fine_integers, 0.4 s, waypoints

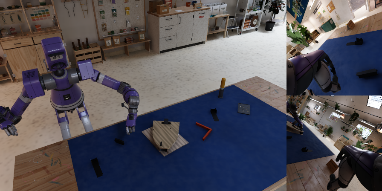R 395 -342 261, 37 20 -90, 79 45 43, 29, tips 16 16 107, 16 77 108, 6 43 74, -10 40 66. L 555 331 124, 7 -4 -100, -82 56 -8, 18, tips 17 -24 106, 17 -69 107, 6 -45 65, -10 -42 57. Base. Camera 1562 12 1104, -77 33 -54, 42 90 -5
39512,-34214,26142,14408,24748,5490,2902,1622,1635,10675,1608,7728,10793,605,4347,7393,-1005,4021,6581,55540,33099,12408,-14462,27417,-1064,1776,1666,-2391,10642,1708,-6858,10742,622,-4476,6487,-977,-4218,5730,0,0,0

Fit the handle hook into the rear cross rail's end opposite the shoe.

39677,-34037,26127,14413,24761,5450,2906,1616,1614,10664,1607,7734,10792,607,4365,7326,-1006,4031,6555,55705,33229,12240,-14478,27440,-1082,1382,1695,-2475,10570,1806,-6366,10545,624,-4485,6489,-975,-4203,5752,3640,4103,0
